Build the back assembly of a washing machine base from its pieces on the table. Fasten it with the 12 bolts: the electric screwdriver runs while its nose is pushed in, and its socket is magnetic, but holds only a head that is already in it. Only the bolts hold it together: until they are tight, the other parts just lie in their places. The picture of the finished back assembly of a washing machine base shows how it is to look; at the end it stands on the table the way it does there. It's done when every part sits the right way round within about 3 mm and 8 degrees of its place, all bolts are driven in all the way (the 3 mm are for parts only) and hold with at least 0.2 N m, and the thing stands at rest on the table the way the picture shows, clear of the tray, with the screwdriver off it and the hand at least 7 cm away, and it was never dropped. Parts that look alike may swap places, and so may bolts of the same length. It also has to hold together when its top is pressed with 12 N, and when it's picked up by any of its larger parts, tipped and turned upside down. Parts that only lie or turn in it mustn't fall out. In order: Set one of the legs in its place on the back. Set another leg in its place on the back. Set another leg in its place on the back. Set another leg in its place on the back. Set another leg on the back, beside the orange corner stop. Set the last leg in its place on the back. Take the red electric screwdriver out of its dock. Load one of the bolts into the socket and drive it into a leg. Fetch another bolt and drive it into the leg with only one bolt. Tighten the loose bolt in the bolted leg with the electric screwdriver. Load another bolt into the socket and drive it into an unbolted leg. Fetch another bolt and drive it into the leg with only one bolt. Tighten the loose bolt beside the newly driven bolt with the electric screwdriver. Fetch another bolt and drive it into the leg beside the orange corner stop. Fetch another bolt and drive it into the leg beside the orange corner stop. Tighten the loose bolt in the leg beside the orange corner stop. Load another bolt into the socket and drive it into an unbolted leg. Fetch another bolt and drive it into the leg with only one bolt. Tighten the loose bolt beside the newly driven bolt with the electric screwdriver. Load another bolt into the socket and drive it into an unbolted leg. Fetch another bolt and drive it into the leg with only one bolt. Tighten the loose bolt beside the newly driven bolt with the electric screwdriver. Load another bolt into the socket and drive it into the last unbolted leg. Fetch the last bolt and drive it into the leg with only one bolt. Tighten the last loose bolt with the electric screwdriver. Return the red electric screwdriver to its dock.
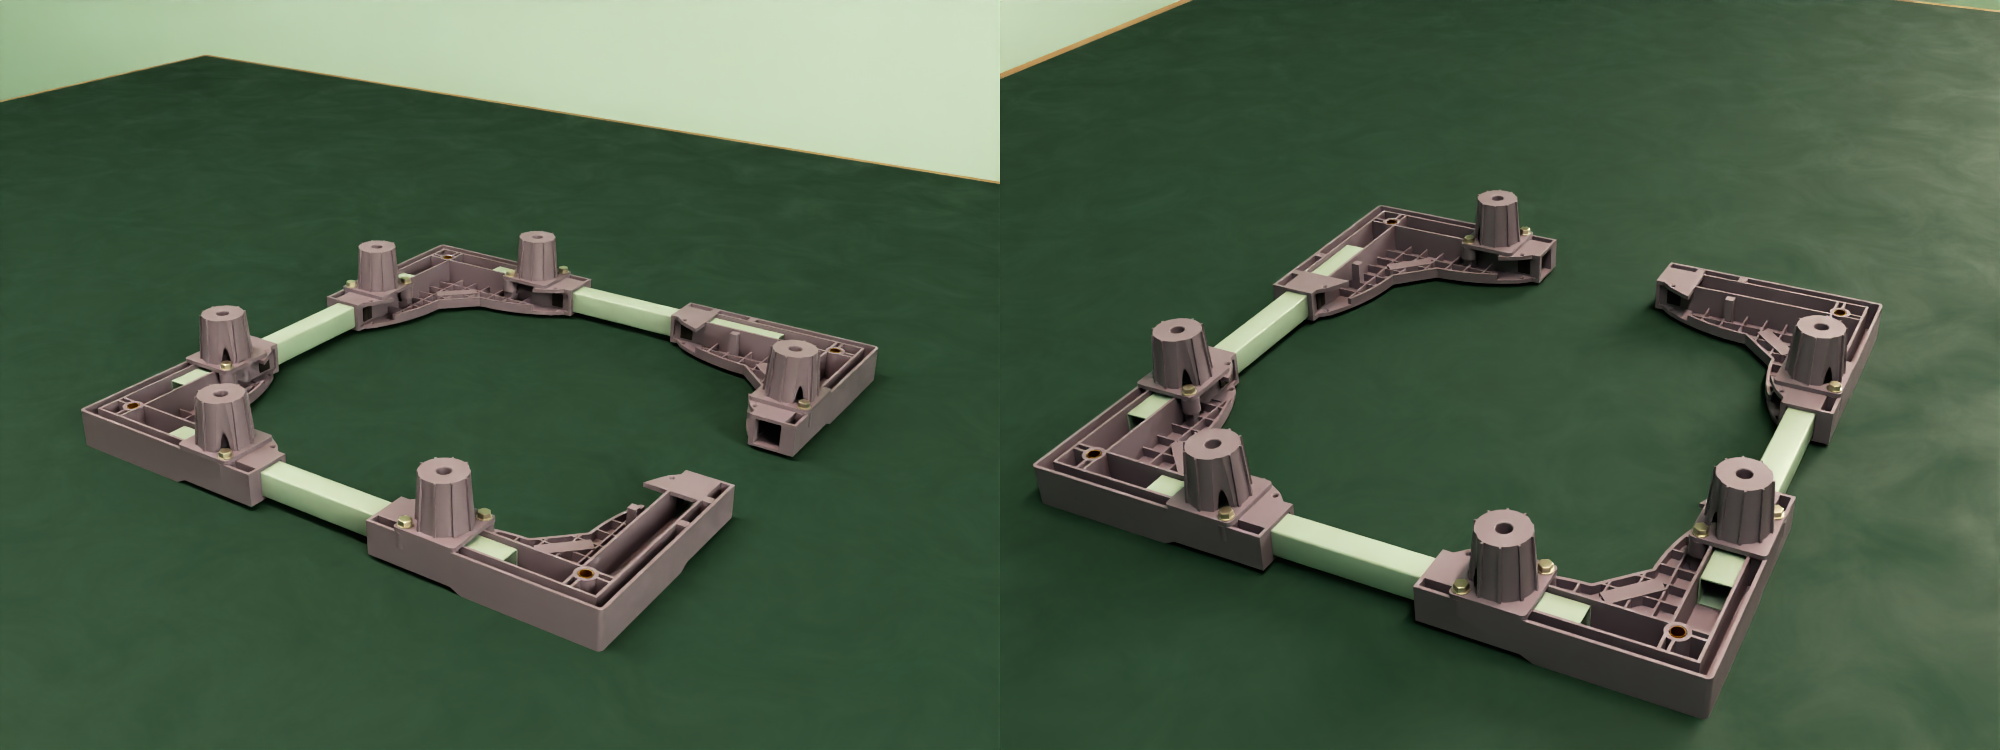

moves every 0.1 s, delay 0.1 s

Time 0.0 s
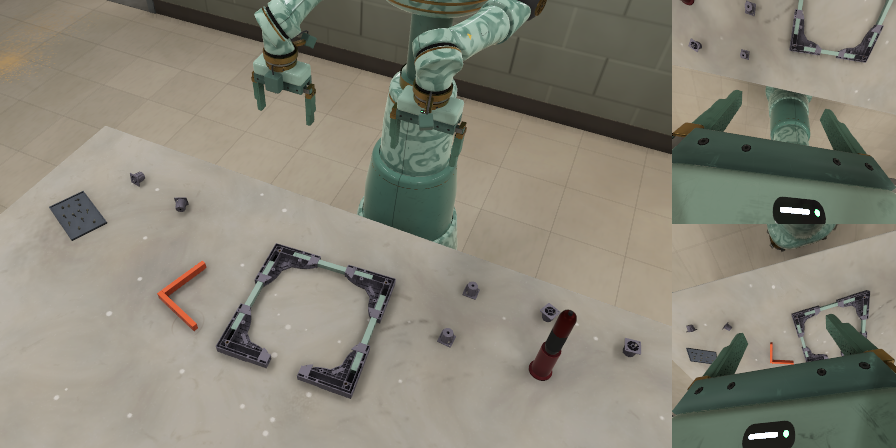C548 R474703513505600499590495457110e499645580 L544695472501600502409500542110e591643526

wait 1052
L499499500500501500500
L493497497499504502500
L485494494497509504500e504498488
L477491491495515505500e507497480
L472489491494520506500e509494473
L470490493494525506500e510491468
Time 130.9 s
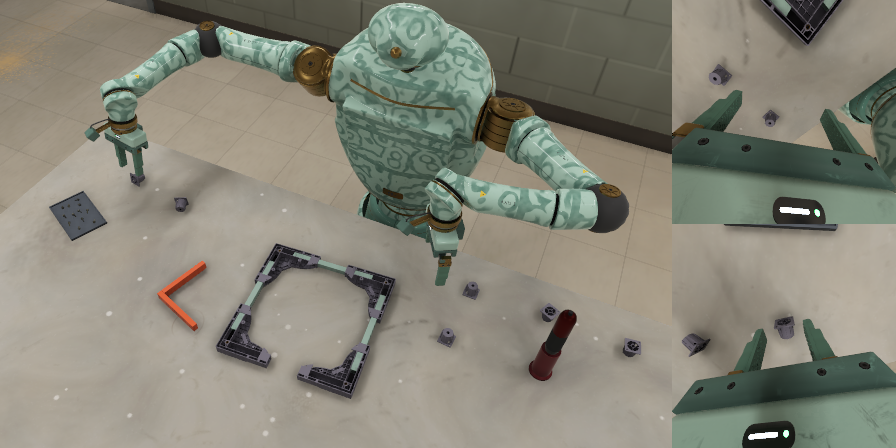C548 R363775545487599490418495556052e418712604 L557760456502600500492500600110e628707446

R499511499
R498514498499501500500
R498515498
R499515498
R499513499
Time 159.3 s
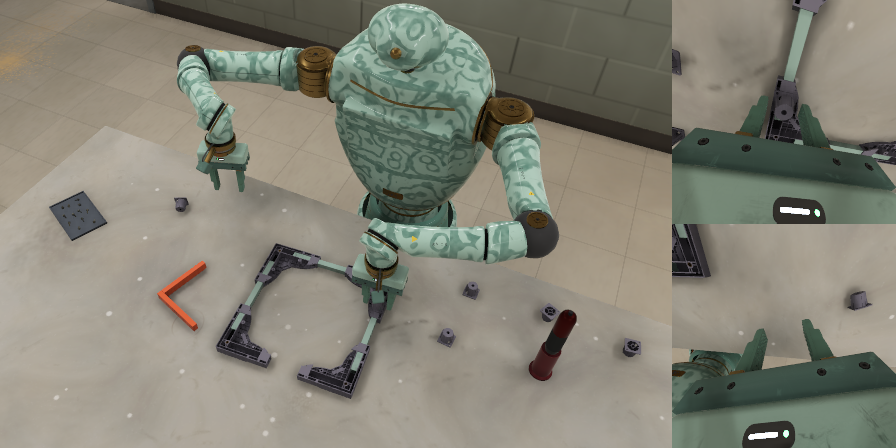C548 R436760513495600500401495510050e412715580 L525779443501600502406501533043e597717440

L500477501
L500476500
L500481500
L500489500
hold
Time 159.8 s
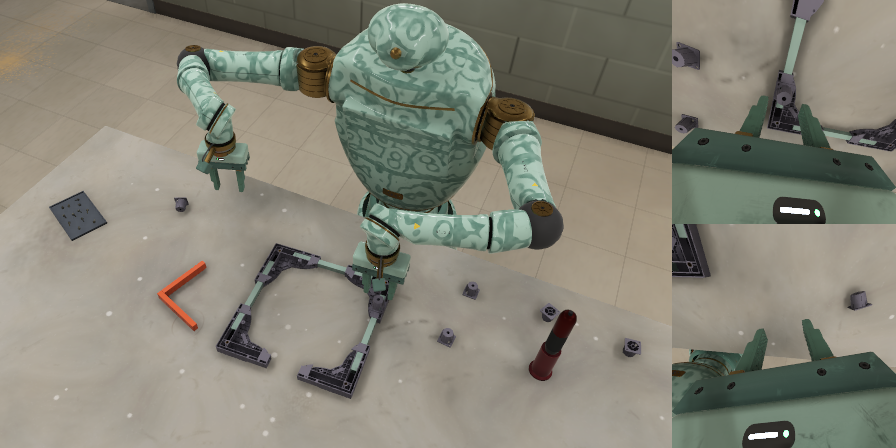C548 R436759513495600500401495510050e412715580 L525769443501600502406501533043e597711440

hold
hold
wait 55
L503500500
L508499500
L517499498
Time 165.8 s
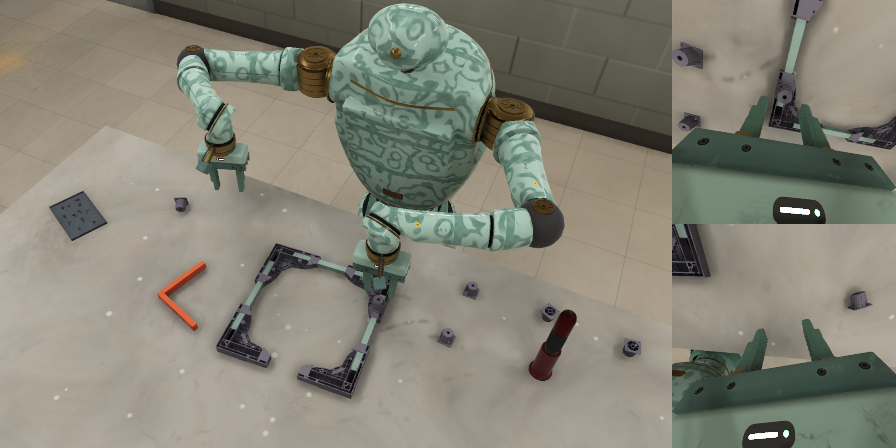C548 R436760513495600500401495510050e412715580 L526768443501600502406501533043e598711440

L529498495
L539498493
L547497491
L551497490500499500500
L554498490
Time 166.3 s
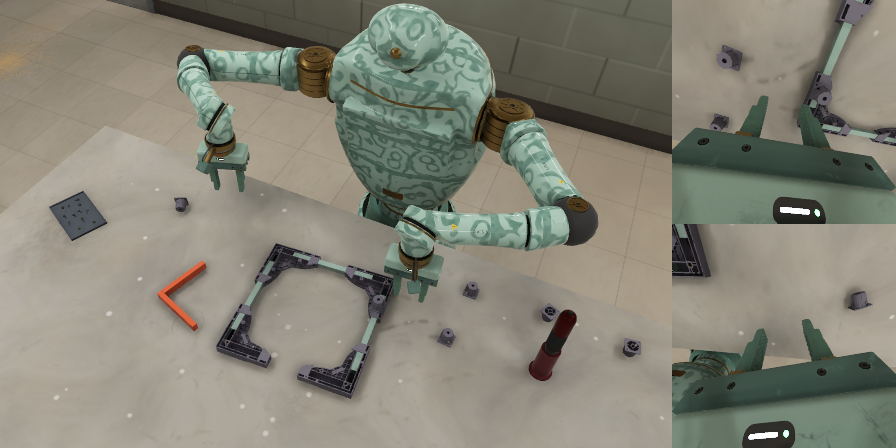C548 R436760513495600500401495510050e412715580 L547767438501600501406500533043e618711443

L554498490500499499504
L554497490
L554496489500499500504
L554496489
L554496490
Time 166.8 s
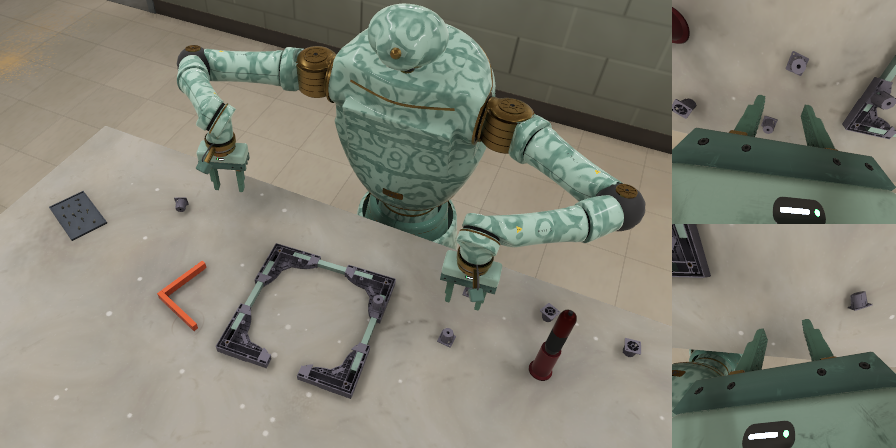C548 R436759513495600500401495510050e412715580 L575766433500600501405500531051e643712454

L554497491
L554498490501499499500
L554500489
L554500489
L553499490
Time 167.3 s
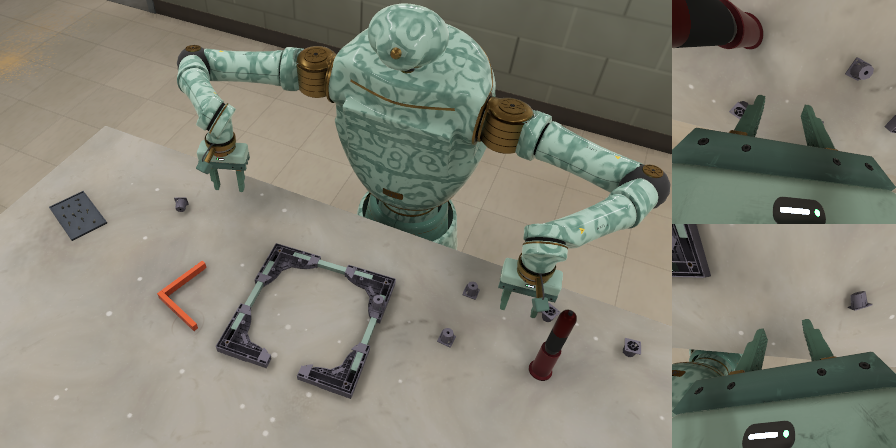C548 R436760513495600500401495510050e412715580 L603766427501600502405500531051e660714470

L553496491
L554495490499499500500
L553495490
L552496489500499499500
L552497489500499499500
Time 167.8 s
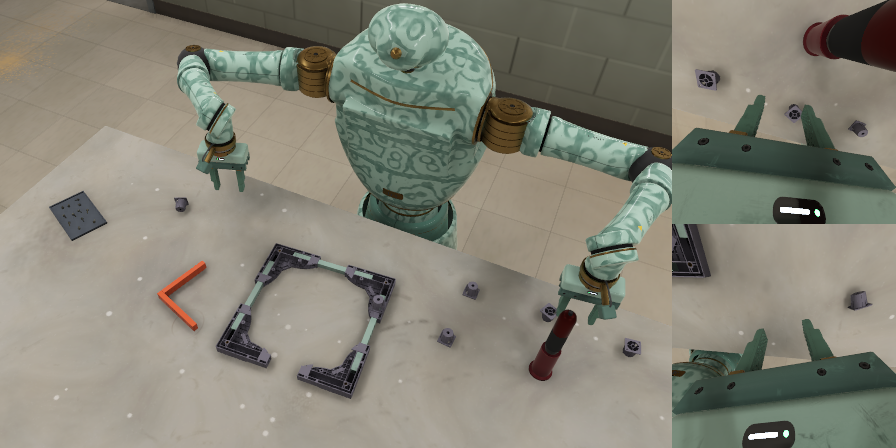C548 R436759513495600500401495510050e412715580 L631764422500600502405500530051e668715483

L552499489
L550501490
L546504492500499500500
L537509494
L525512495
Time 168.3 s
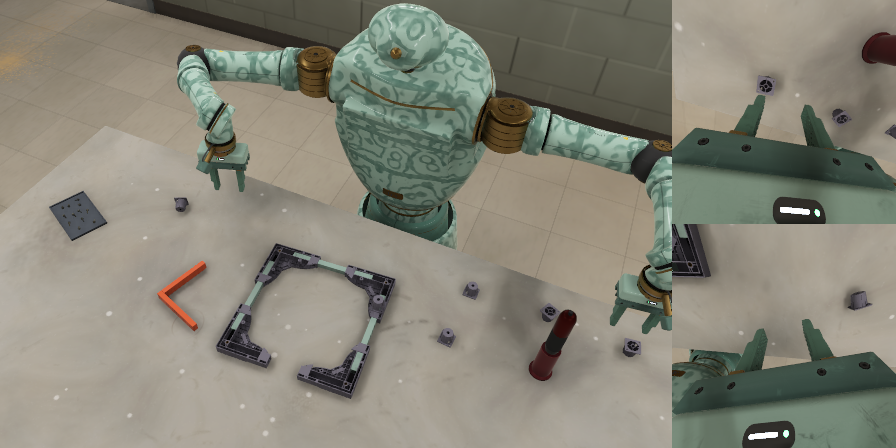C548 R436759513495600500401495510050e412715580 L655765418500600502404499528051e670714487

L515513497
L507512499
L503509500e501504501
hold
hold
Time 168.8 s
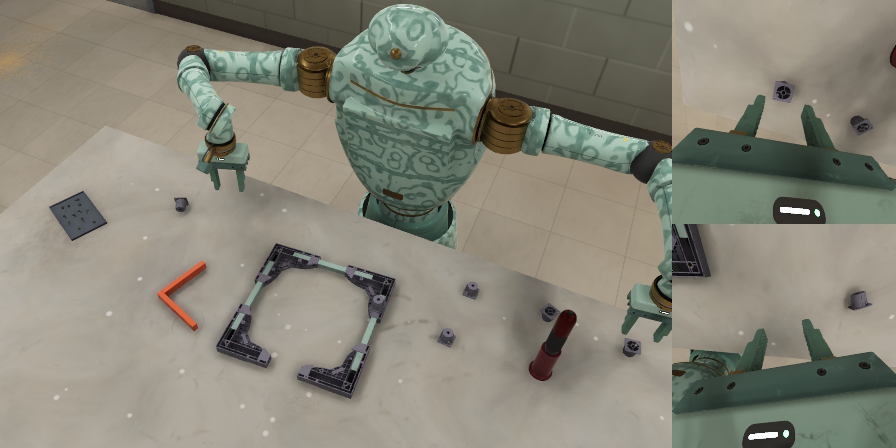C548 R436760513495600500401495510050e411716580 L659771417500600502404500528051e670716487

hold
hold
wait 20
L500500501
L500502500
L501505500
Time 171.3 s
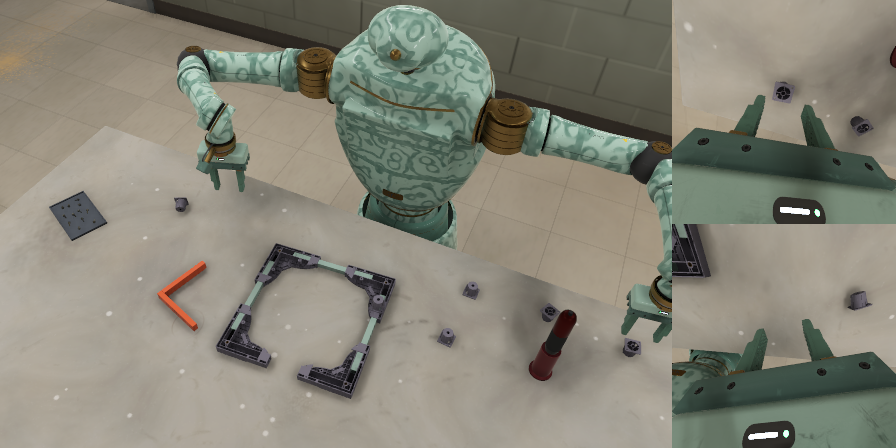C548 R436759513495600500401495510050e411716580 L659771417500600502404500528051e670716487

L501510500
L501514500
L501516499
L501516499
L501514500
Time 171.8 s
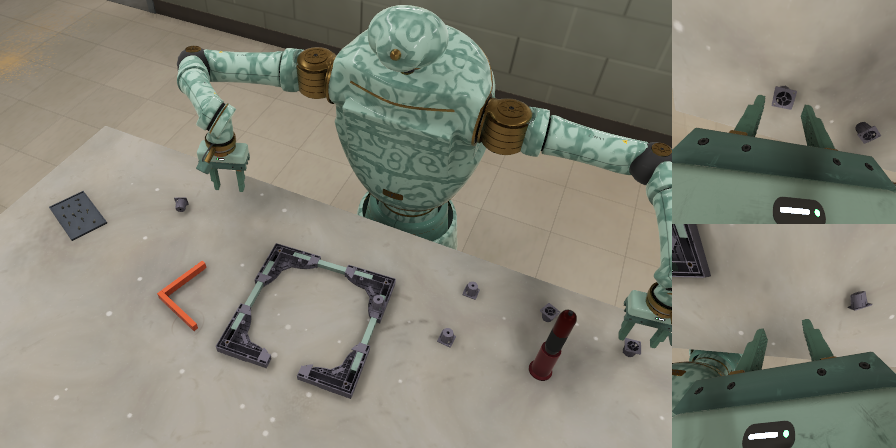C548 R436759513495600500401495510050e411716580 L660777416500600502404500528051e669716486

L500511500
L500508500
L500505501
L500502501
hold
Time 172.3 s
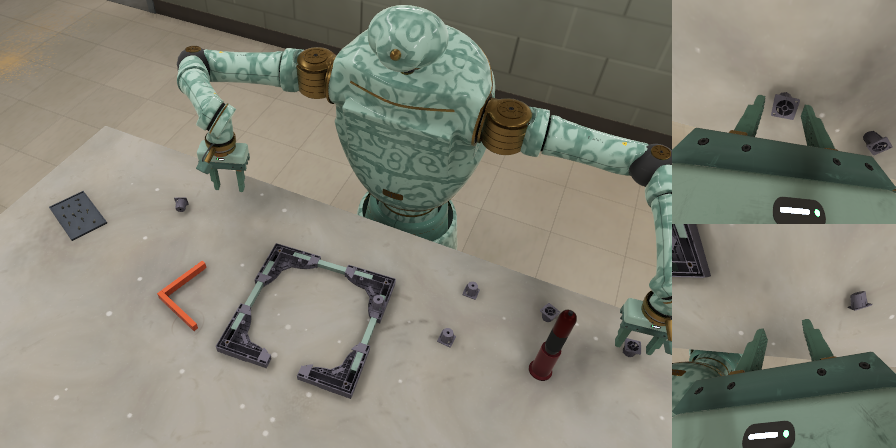C548 R436759513495600500401495510050e411716580 L660782416500600502404500528051e669716486

hold
L500500500500500499488
hold
hold
hold
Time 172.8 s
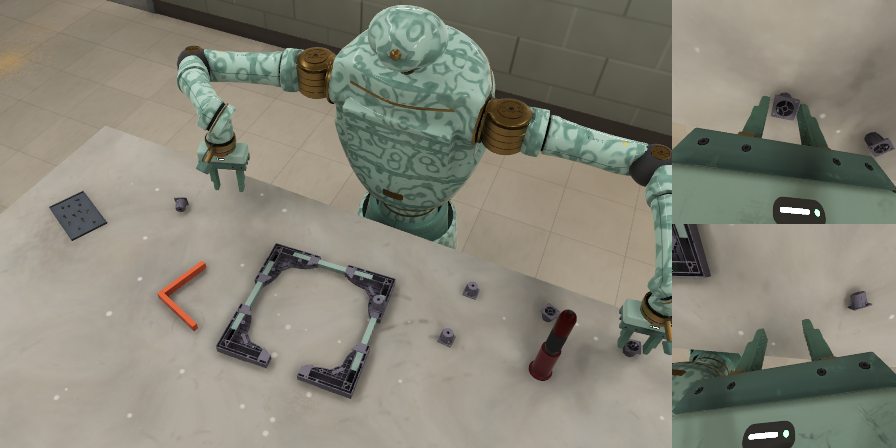C548 R436759513495600500401495510050e411716580 L660782416501600502404501528039e669716486

L500499501500500501487
hold
hold
hold
L500499500500500500490
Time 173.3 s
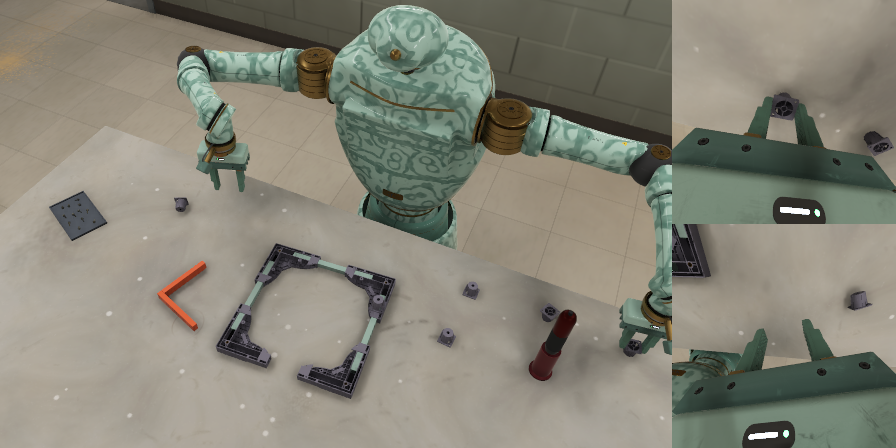C548 R436759513495600500401495510050e411716580 L660782416500600502404500528032e669716486

L500499500500500500490
L500500500500500500490
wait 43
L500499500
R501499499499501499500 L500495500
R502499497499503497500 L500490501
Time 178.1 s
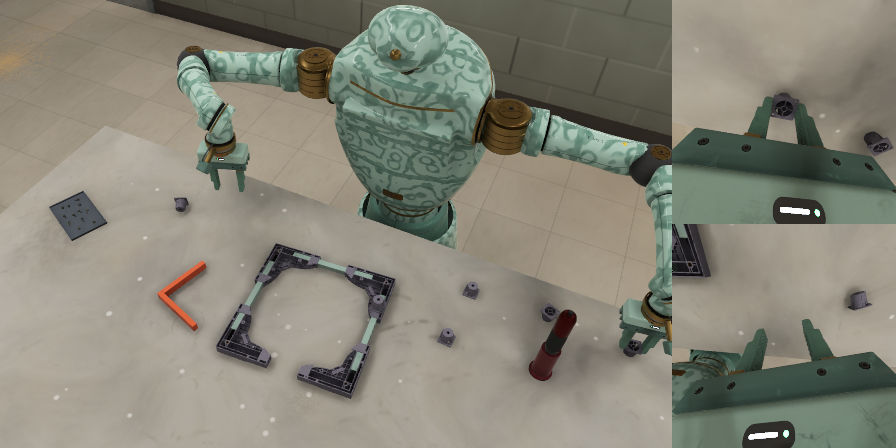C548 R436759513496600499401496510050e411716580 L660782416500600502404500528032e669716486

R503499495498505494500 L499482501
R504498492497507492500 L496476501
R505497489496510490500 L488472503
R505497487496512488500 L479472506501499501500
R506497486496512486500 L466476509501499502500
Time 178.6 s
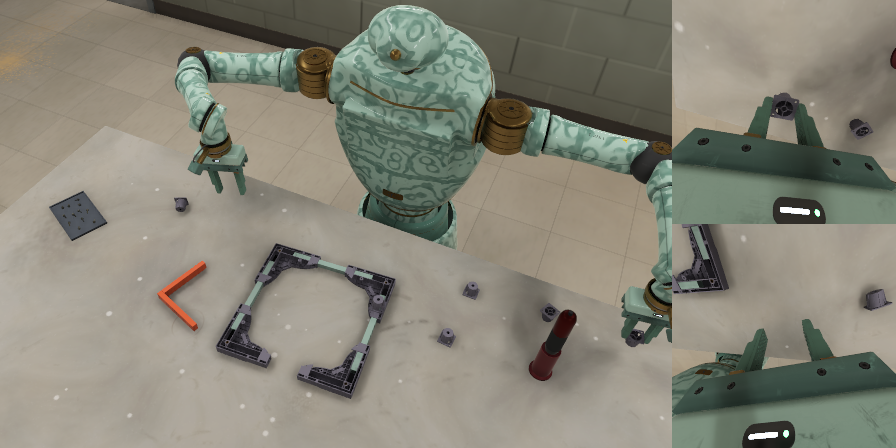C548 R438758508510599494404512525050e412717580 L655770417500600502404500528032e670715487

R506496485496512486500 L455481512502499503500
R506496485496512486500 L447485514502498503500
R505496486497512486500 L445487514502497504500
R505496486498511485500 L443488513503497505500
R506496486498511485500 L444487512504497506500
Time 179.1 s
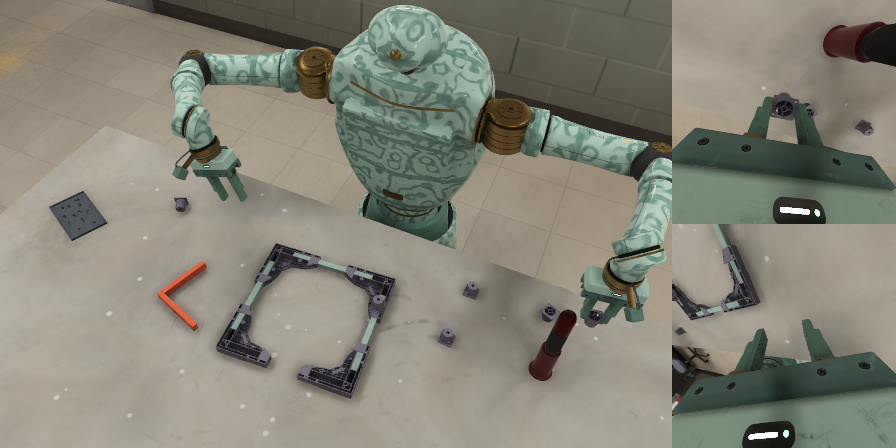C548 R441757500533593484417537543050e412719580 L629762424495600504403494524032e668714483

R507496485498511485500 L442488511504497507500
R506496486499511485500 L443490512504496507500
R506495486500510485500 L442491513505495508500e486496478
R505494485500510484503 L442491512506495508500
R506494486500510484500 L442490512506495509500e483495477
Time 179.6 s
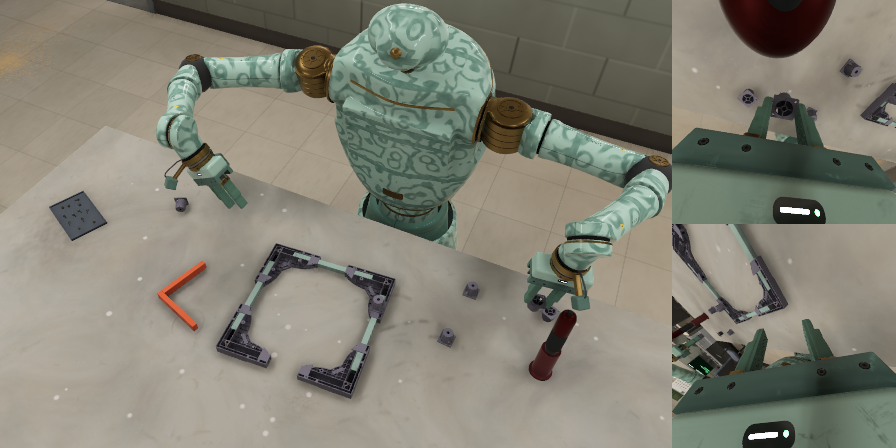C548 R444754492554581475440557556052e412721579 L599756429482598511403481516032e661713472

R506497486501509484497 L441492513506494510500
R505495486501508484500 L441490513507493511500
R505494487502508483500 L441491514508493511500e479497478
R505494487502508483500 L440492514509493511500
R505494486503508483500 L440493514509493512500
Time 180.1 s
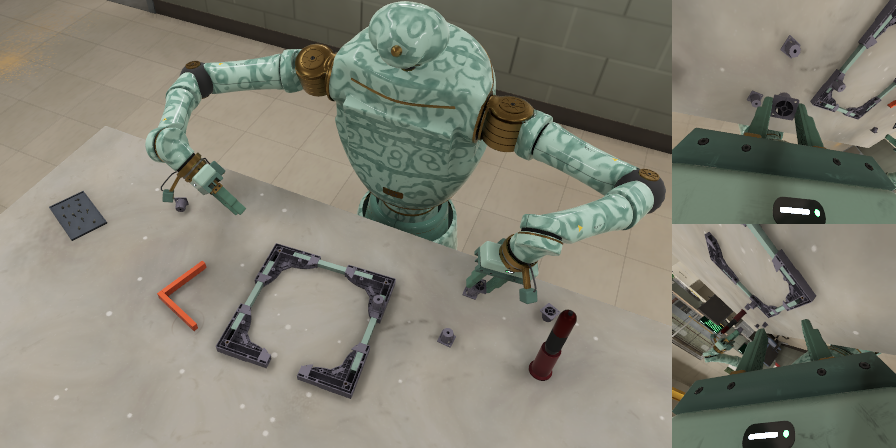C548 R446752485571563468469569566049e412726576 L568752436465591521407464501032e650712460

R505493486503507483500 L439494514510492513500
R505494487503506483500 L441495513511492513500
R504494487503506483500 L440496513512492513500
R504494486504505483500 L440496514513492514500e474508483
R504493486504505482500 L438496515515492515500
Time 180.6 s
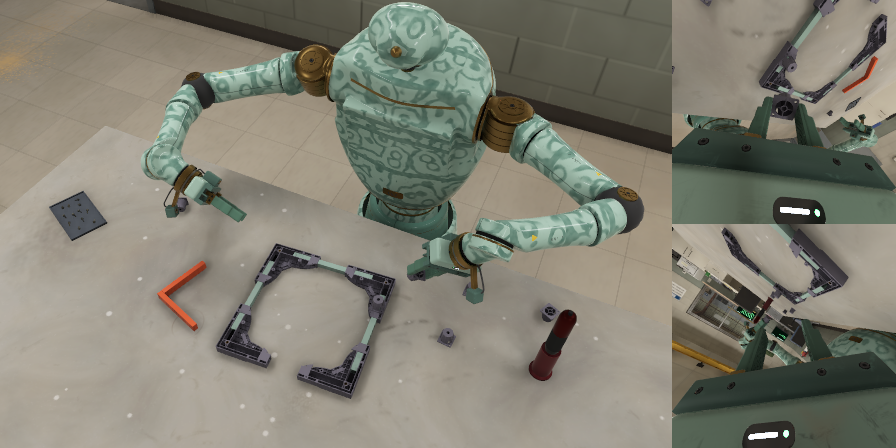C548 R449749477583541463498569572049e413731571 L537749443443576532418446480032e636715450

R505495487504504482500e502510490 L439495514515492515500
R504494487504504482500 L439495515516492515500
R504494487504503482500 L440495515518492515500
R505495487504502483500 L440496514519492516500
R506495487504502484500 L440495513520493516500
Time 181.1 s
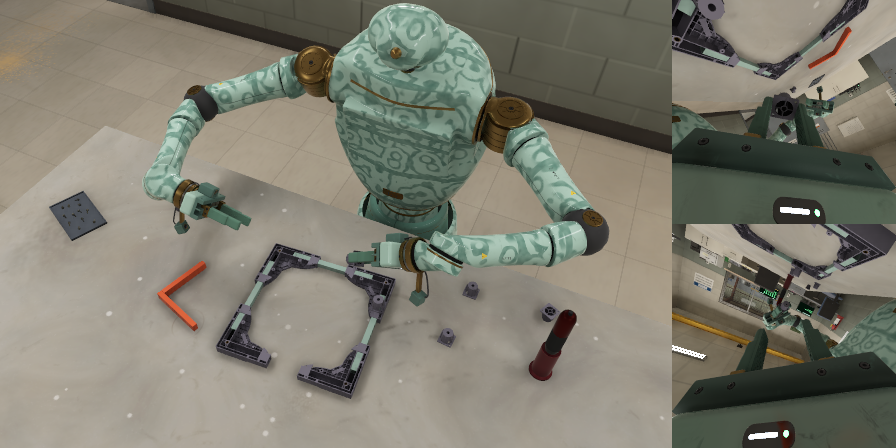C548 R451746470590516460523559577049e414737565 L505747451422547542437439452032e619725443

R509495488504501487500 L441493513521494516500
R513496488503501490500 L442493513522495516500
R517497488502501493500 L447495512521495516500e456550512
R518498489 L454497510519496514500e459551519
R515498492500500499500 L466498507514497510500
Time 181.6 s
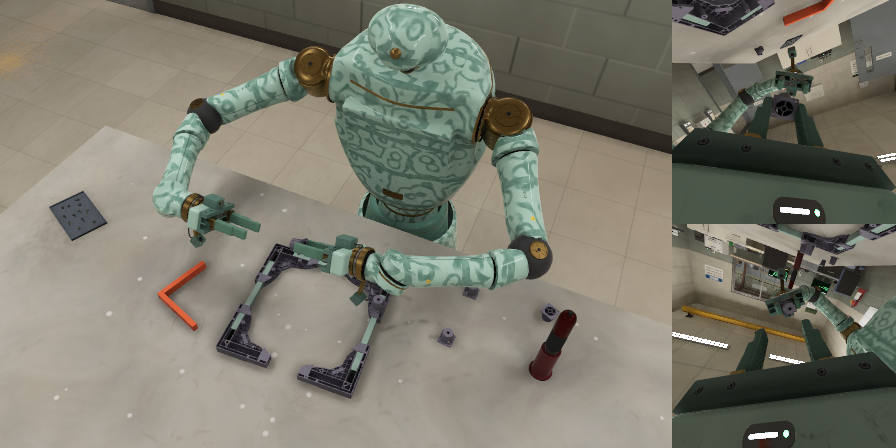C548 R458745463591503459534551579049e417742560 L478744457412508547456447427032e597747447

R511498495 L477498504510497507500e477527515
R506499498 L488499502505498504500
hold
hold
hold
hold
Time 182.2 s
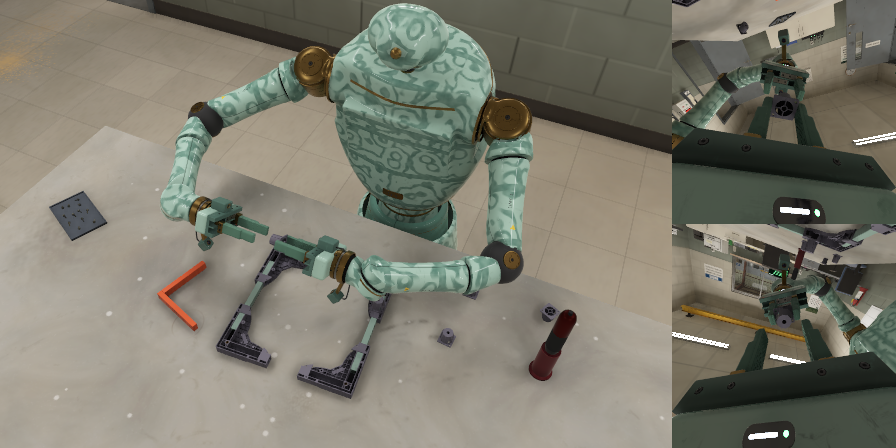C548 R460745462591503459534551579049e417742559 L471743458411499545461451422032e590754451

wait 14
R502499500
R504499499
R506500498
R509500496
R511500495
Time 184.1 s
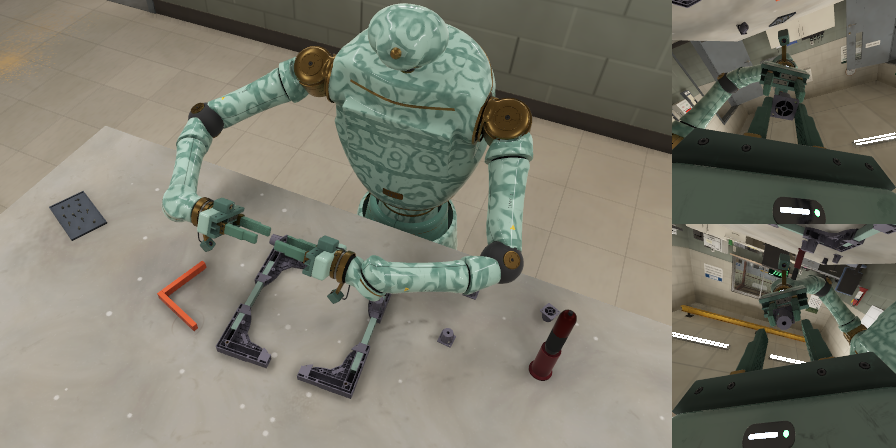C548 R463745461591503459534551579049e418743557 L471743458411499545461451422032e590754451

R513499494499501500500
R513499494
R513499495
R511500496
R508500498
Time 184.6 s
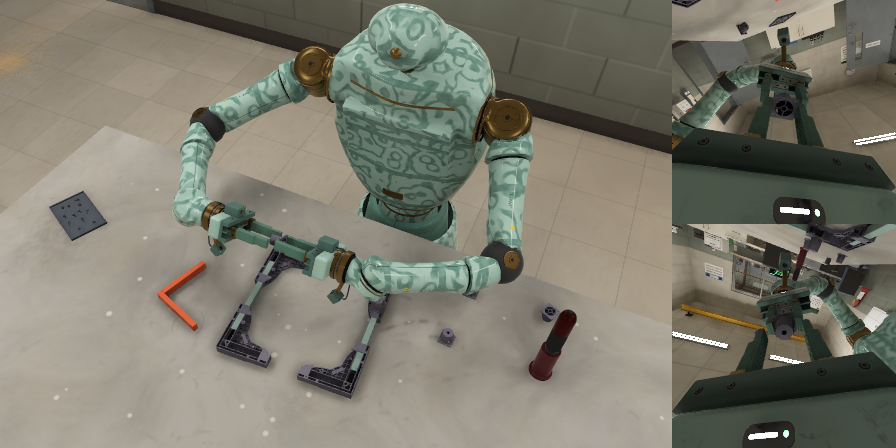C548 R469745458591502459534551579049e419744555 L471743458411499545461451422032e590754451

R505499499
R503499500
hold
hold
R500499500500500500491
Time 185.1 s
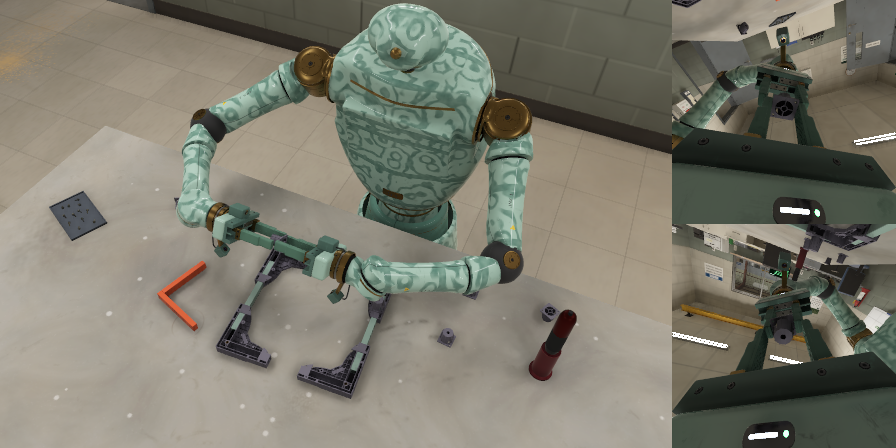C548 R470745457591502459534551579049e419745555 L471743458411499545461451422032e590754451

hold
hold
R501500500
R501500500500500500487
hold
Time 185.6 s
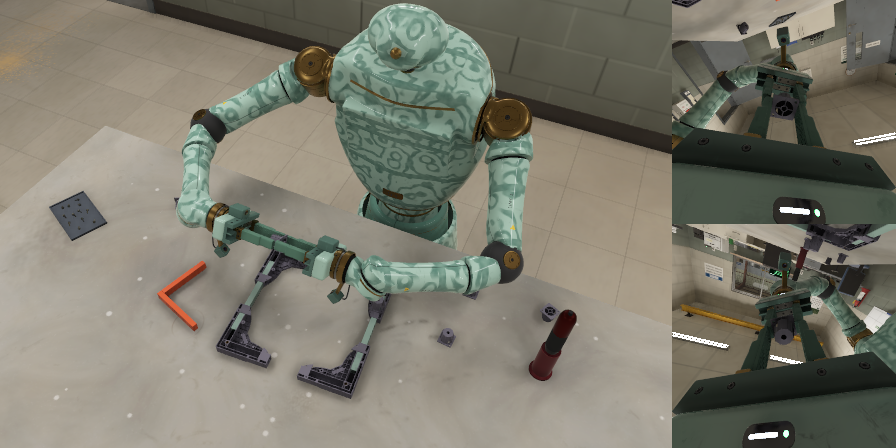C548 R470745457591502459534551579027e419745554 L471743458411499545461451422032e590754451

R500499501
hold
R500499501500500500490
R500499501500500500490
R500499501500500500490
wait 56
L500499500500500500518
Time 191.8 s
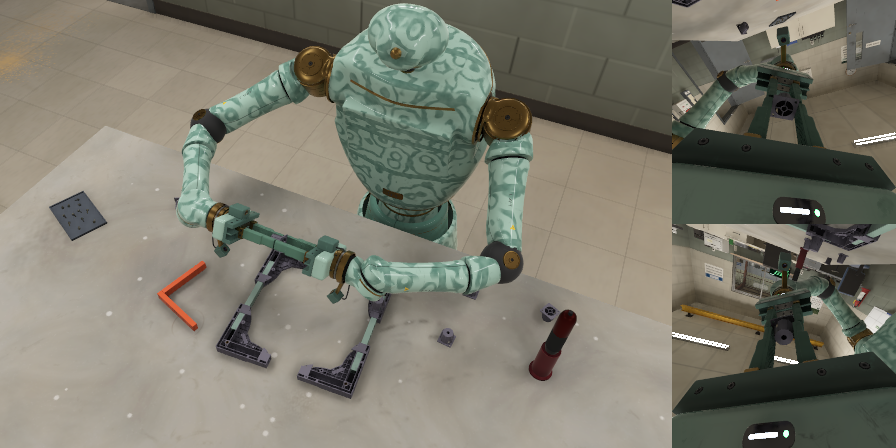C548 R470745457591503459534551579026e419745554 L471743458411498545461451422032e590754451

hold
hold
hold
R501500500
hold
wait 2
